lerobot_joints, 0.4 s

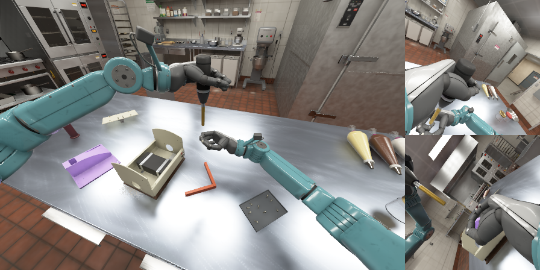R joints 51 26 -44 77 142 -50 3, 537 -16 212, -47 87 17, 88 47 2, 0, tips 18 41 106, 19 53 107, 6 44 65. L joints 98 31 -69 99 100 -30 70, 522 -76 424, -33 -91 -25, -94 35 -3, 0, tips 15 -43 122, 21 -48 125, 5 -42 122. Torso joints 231. Base. Head -3 39. Camera 186 -4 535, 77 -4 -63, -5 -100 0
{"right_j1.pos": 51.0, "right_j2.pos": 26.4, "right_j3.pos": -44.1, "right_j4.pos": 76.9, "right_j5.pos": 141.8, "right_j6.pos": -50.1, "right_j7.pos": 2.6, "right_grip.pos": 0, "right_thumb_x.pos": 18.5, "right_thumb_y.pos": 40.7, "right_thumb_z.pos": 105.8, "right_index_x.pos": 19.0, "right_index_y.pos": 53.4, "right_index_z.pos": 107.2, "right_middle_x.pos": 6.4, "right_middle_y.pos": 44.3, "right_middle_z.pos": 64.7, "left_j1.pos": 97.9, "left_j2.pos": 30.8, "left_j3.pos": -69.2, "left_j4.pos": 98.6, "left_j5.pos": 100.3, "left_j6.pos": -29.9, "left_j7.pos": 69.6, "left_grip.pos": 0, "left_thumb_x.pos": 15.1, "left_thumb_y.pos": -43.1, "left_thumb_z.pos": 122.4, "left_index_x.pos": 21.2, "left_index_y.pos": -47.7, "left_index_z.pos": 124.7, "left_middle_x.pos": 4.8, "left_middle_y.pos": -42.1, "left_middle_z.pos": 122.1, "t1.pos": 230.8, "forward.pos": 0.0, "left.pos": 0.0, "turn_left.pos": 0.0, "pan.pos": -2.9, "tilt.pos": 39.1}

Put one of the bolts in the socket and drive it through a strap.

{"right_j1.pos": 50.9, "right_j2.pos": 26.5, "right_j3.pos": -44.1, "right_j4.pos": 77.0, "right_j5.pos": 141.8, "right_j6.pos": -50.1, "right_j7.pos": 2.6, "right_grip.pos": 0, "right_thumb_x.pos": 19.1, "right_thumb_y.pos": 43.8, "right_thumb_z.pos": 104.0, "right_index_x.pos": 19.9, "right_index_y.pos": 50.9, "right_index_z.pos": 106.2, "right_middle_x.pos": 6.4, "right_middle_y.pos": 44.4, "right_middle_z.pos": 64.7, "left_j1.pos": 88.5, "left_j2.pos": 27.2, "left_j3.pos": -62.7, "left_j4.pos": 92.6, "left_j5.pos": 112.2, "left_j6.pos": -37.5, "left_j7.pos": 48.1, "left_grip.pos": 0, "left_thumb_x.pos": 27.3, "left_thumb_y.pos": -74.1, "left_thumb_z.pos": 105.4, "left_index_x.pos": 17.3, "left_index_y.pos": -12.8, "left_index_z.pos": 100.8, "left_middle_x.pos": 4.9, "left_middle_y.pos": -34.7, "left_middle_z.pos": 116.7, "t1.pos": 230.9, "forward.pos": 0.0, "left.pos": 0.0, "turn_left.pos": 0.0, "pan.pos": -3.0, "tilt.pos": 39.2}
